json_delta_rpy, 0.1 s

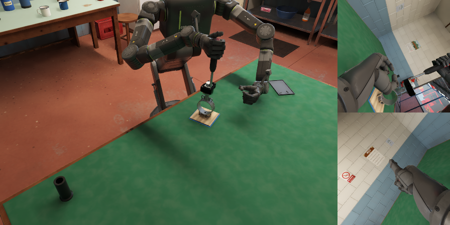R 629 -52 413, 58 81 6, 80 -59 9, 0, tips 66 95 80, 22 39 69, 5 36 65, -11 35 65, -29 46 73. L 608 56 151, -9 -95 31, -100 10 -1, 3, tips 18 -34 106, 18 -61 108, 6 -43 74, -10 -40 66, -21 -39 59. Base. Camera 1429 -578 835, -73 24 -64, 31 95 0

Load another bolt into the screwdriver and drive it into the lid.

{"right": {"position": {"x": 0.1, "y": -0.2, "z": -0.7}}, "left": {"grip": 0.04}}
